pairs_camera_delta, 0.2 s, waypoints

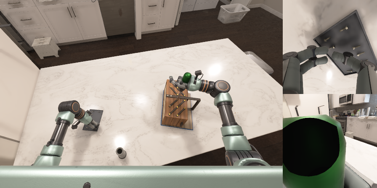R 150 -81 640, -94 -25 22, 33 -77 55, 0, tips 0 6 137, 12 -31 60, -12 -31 61. L -297 192 792, 23 53 81, -72 -47 51, 7, tips 0 13 130, 12 -11 130, -12 -11 130. Base. Head 0 56. Camera 786, 0 -56 -83

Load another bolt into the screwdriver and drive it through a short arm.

R: position x=+1 y=+2 z=+3 rotation rx=+0.5 ry=-0.6 rz=+0.5 thumb thumb_x=+0 thumb_y=+9 thumb_z=-5 index index_x=+0 index_y=+43 index_z=-39 middle middle_x=+0 middle_y=+41 middle_z=-41 | L: position x=+1 y=+0 z=+0 rotation rx=-0.3 ry=-0.1 rz=-0.4 grip=+1 thumb thumb_x=+0 thumb_y=+1 thumb_z=+0 index index_x=+0 index_y=+0 index_z=+0 middle middle_x=+0 middle_y=+0 middle_z=+0 | base forward=+0 left=+0 turn_left=+0.0 | head pan=+0.0 tilt=+0.1
